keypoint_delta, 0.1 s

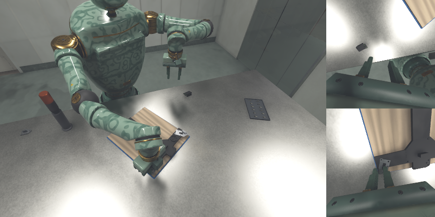R -43 607 254, 0 100 0, 64 0 77, 16. L 57 520 711, 0 100 0, -99 0 13, 44. Base. Camera 643, 0 73 68, 100 0 0

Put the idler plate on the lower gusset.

R500498501 L500500500 B500500500
